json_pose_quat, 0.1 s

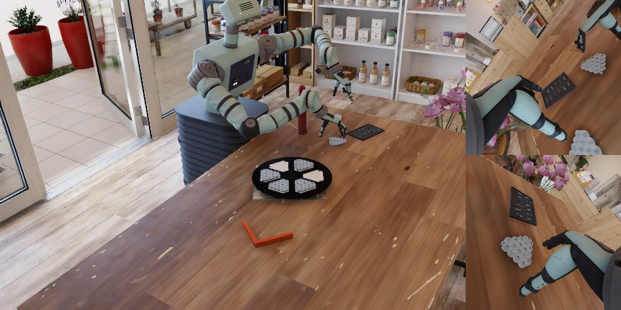R 562 42 58, 1 1 -100, 85 52 1, 81, tips 13 -11 103, 17 85 105, 3 89 105. L 504 261 146, 1 0 -100, -98 18 -1, 61, tips 13 11 103, 13 -89 104, 5 -36 62. Base. Camera 1378 -1670 1007, -55 68 -48, 80 60 -7
{"right": {"position": [0.562, 0.042, 0.058], "rotation": [0.003, 0.489, 0.872, 0.005], "gripper": 0.081, "thumb": [0.013, -0.011, 0.103], "index": [0.017, 0.085, 0.105], "middle": [0.003, 0.089, 0.105]}, "left": {"position": [0.504, 0.261, 0.146], "rotation": [0.002, -0.640, 0.768, -0.002], "gripper": 0.061, "thumb": [0.013, 0.011, 0.103], "index": [0.013, -0.089, 0.104], "middle": [0.005, -0.036, 0.062]}, "base": [0.000, 0.000, 0.000]}

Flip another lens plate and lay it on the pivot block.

{"right": {"position": [0.571, 0.075, 0.042], "rotation": [0.005, 0.478, 0.878, 0.010], "thumb": [0.013, -0.010, 0.104], "index": [0.018, 0.089, 0.104]}, "left": {"position": [0.504, 0.262, 0.145], "rotation": [0.000, -0.640, 0.768, 0.000], "thumb": [0.013, 0.011, 0.104], "index": [0.013, -0.088, 0.104]}}
